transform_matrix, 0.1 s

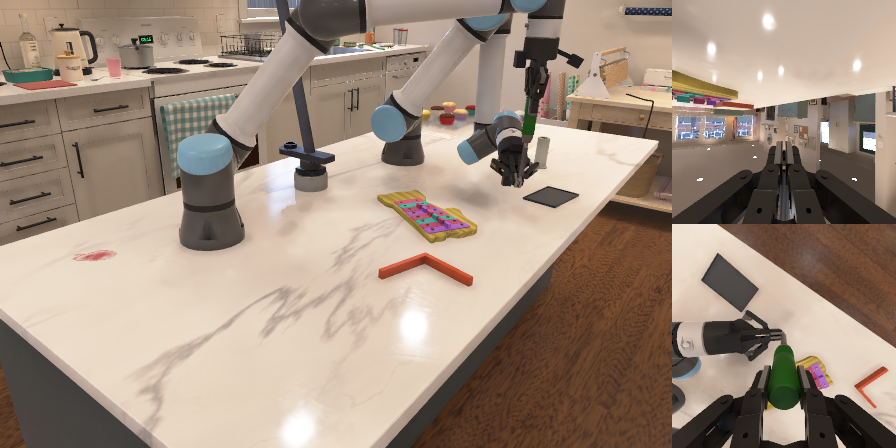R 562 162 293, 0 0 -100, 53 -85 0, 29. L 547 182 95, 47 -82 -32, 86 51 -4, 3. Camera 979 -1115 516, -57 72 -39, 78 62 1
right matrix: 0.850 0.526 0.004 0.562 0.526 -0.850 0.000 0.162 0.003 0.002 -1.000 0.293; gripper: 0.029
left matrix: -0.198 0.860 0.471 0.547 0.256 0.509 -0.822 0.182 -0.946 -0.042 -0.321 0.095; gripper: 0.003

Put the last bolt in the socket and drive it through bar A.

right matrix: 0.881 0.473 0.004 0.561 0.473 -0.881 -0.001 0.161 0.003 0.002 -1.000 0.290; gripper: 0.000
left matrix: -0.199 0.860 0.471 0.547 0.256 0.509 -0.822 0.182 -0.946 -0.042 -0.322 0.095; gripper: 0.000
